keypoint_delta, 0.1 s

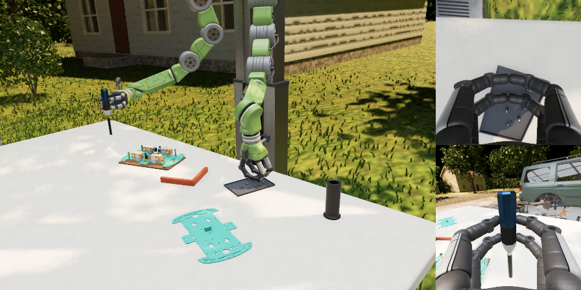R -495 325 1529, -27 1 -96, -96 1 27, 21, tips 18 -19 145, 18 18 145, -18 19 145, -18 -18 144. L 111 542 1165, 11 99 12, 70 0 -72, 0, tips 18 7 130, 18 -5 129, -18 -7 129, -18 7 129. Base. Camera 550, -2 33 94, 100 5 0

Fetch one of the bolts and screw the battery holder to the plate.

R500500501486499503514499495t500523489i499466482m499464480r500536479 L500493500501499500500499500t500498498i500503498m500504498r500496498 B500500500
